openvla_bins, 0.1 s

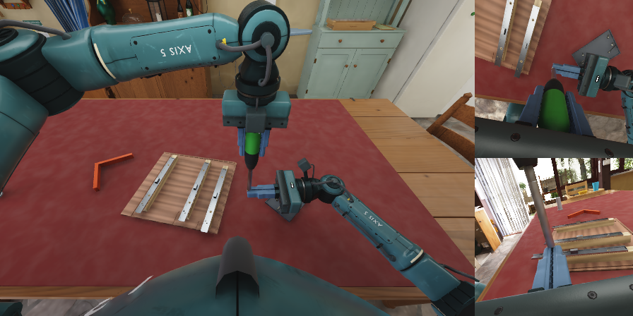R 39 93 502, -100 5 6, 1 -71 71, 2. L 31 -18 389, 0 70 71, 100 4 -4, 31. Base. Head 0 45. Camera 530, 0 -71 -71

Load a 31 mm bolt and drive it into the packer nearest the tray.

128 128 128 128 128 128 1 128 128 128 128 121 121 0 128 128 128 128 128
